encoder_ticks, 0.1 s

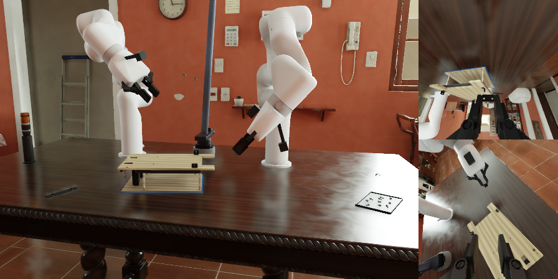R joints 71 -22 -48 129 31 53 -52, 449 -76 320, -1 70 -71, 85 -38 -38, 32. L joints 58 5 -65 130 51 65 53, 489 238 168, 0 -65 -76, 100 0 0, 19. Camera 1505 368 386, -96 -22 -19, -22 97 1
2854,1793,1502,3513,2400,2646,1460,32,2706,2104,1313,3530,2626,2788,2657,19

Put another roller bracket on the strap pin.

2999,1751,1416,3606,2563,2498,1181,32,2754,1940,1362,3611,2559,2673,2765,10
